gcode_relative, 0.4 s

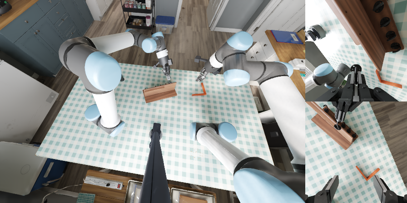R 376 -233 318, 21 12 -97, 90 -41 15, 71. L 422 -38 210, -53 -41 -74, 85 -23 -47, 5. Camera -100 9 842, 42 6 -91, 15 -99 0

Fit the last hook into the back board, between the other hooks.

T1 G91 G1 X24.6 Y-6.0 Z15.2 A-0.1 B8.3 C-30.3 S70.7
T2 G91 G1 X12.0 Y78.2 Z-36.8 A1.8 B-19.5 C-24.6 S0.0
